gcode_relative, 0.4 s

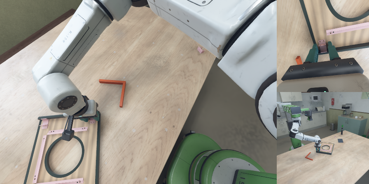R 709 134 37, 0 0 -100, 78 62 0, 35. Base. Head -57 63. Camera 476 142 534, 24 -38 -89, -84 -54 0

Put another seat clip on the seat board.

G91 G1 X0.3 Y0.0 Z-0.5 A0.0 B0.0 C0.0 S30.2
